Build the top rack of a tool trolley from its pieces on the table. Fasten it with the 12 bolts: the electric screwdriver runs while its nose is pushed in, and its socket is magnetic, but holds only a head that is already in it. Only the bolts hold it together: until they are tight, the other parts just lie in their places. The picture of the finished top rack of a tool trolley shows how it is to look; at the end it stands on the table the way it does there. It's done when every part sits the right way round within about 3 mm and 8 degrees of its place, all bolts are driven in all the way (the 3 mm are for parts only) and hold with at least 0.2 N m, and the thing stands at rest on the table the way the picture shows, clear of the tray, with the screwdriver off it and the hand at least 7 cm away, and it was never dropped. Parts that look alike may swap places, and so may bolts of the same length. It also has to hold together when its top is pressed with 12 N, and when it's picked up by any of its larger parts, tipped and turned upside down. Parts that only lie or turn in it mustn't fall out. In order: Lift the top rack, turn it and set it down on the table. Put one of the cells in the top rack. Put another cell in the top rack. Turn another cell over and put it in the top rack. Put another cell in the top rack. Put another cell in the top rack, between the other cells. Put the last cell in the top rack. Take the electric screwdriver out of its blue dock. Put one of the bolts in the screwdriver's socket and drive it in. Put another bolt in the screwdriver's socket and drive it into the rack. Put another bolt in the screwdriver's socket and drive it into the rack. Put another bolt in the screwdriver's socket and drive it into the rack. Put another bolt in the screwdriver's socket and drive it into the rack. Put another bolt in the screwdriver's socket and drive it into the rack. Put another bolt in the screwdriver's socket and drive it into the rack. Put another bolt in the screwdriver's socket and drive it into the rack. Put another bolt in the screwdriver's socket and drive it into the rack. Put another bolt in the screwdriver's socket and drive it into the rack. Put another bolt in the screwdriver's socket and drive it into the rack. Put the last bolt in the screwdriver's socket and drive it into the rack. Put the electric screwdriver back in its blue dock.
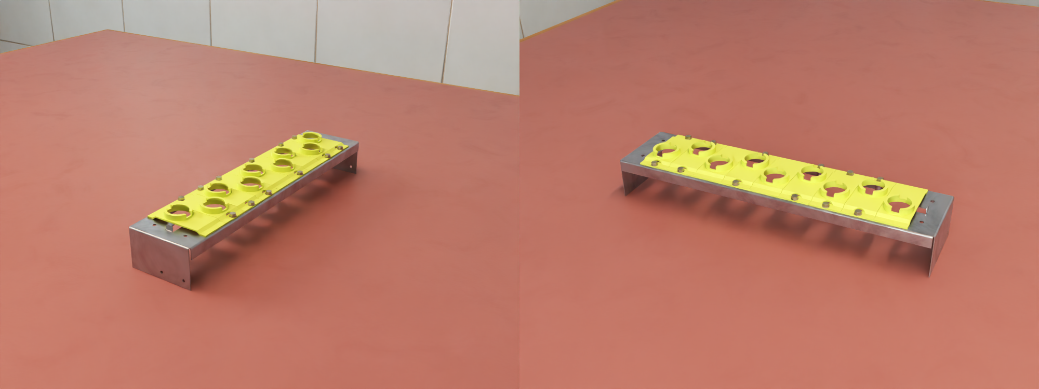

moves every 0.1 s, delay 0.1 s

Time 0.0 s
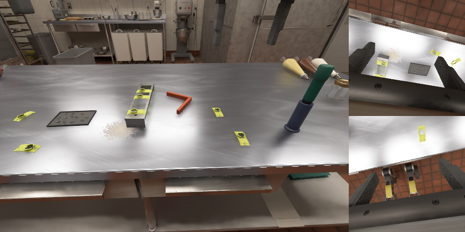C536 R538519343500600500600500504110e578497292 L443504301500600500400500495110e400483254 E498535

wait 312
R500497500 L500497500
R500491500e500491500 L500491500e500491500
R500482500e501481500 L500483500e499481500
R500476500e502475500 L500477500e499475500
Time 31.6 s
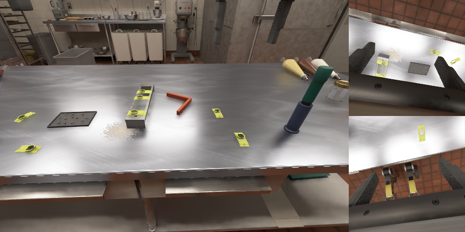C536 R534512343500600500600500504110e573491292 L439497301500600500400500496110e396478254 E498535

R500473500e501473500 L500473500e499472500
R500472500e501471501 L500471500e499470500
R500472500e503470502 L500472500e497469501
R500475500e504473503 L500476500e496471501
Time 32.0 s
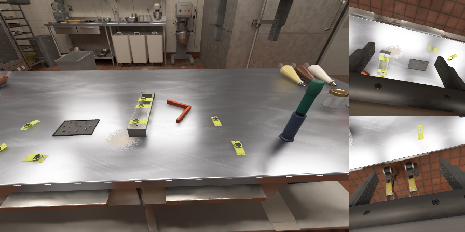C535 R535516344500600500600500504110e573496292 L439500303500600500400500496110e398482255 E498535

R500481501e505478504 L500481500e494476502
R500489501e505486504 L501489500e494483502
hold
hold
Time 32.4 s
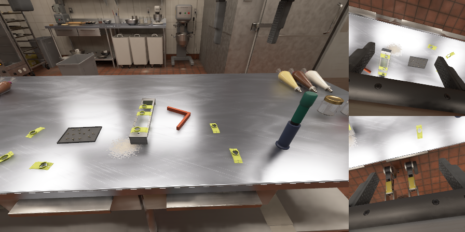C535 R537517343500600500600500504110e577494292 L442502301500600500400500496110e399480254 E498535

hold
hold
hold
L500499500 E500501
E503512
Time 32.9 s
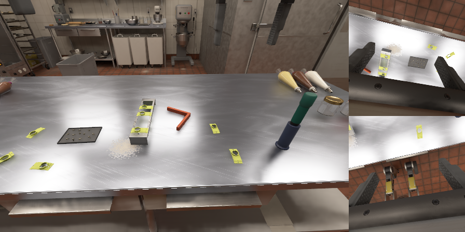C535 R537517343500600500600500504110e577495292 L442502301500600500400500496110e399481254 E498535

E507530
E509542
E508536
hold
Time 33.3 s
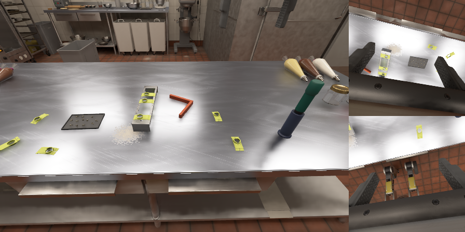C540 R540516346500600500600500504110e579494295 L445501304500600500400500496110e402480257 E499542

hold
hold
hold
hold
hold
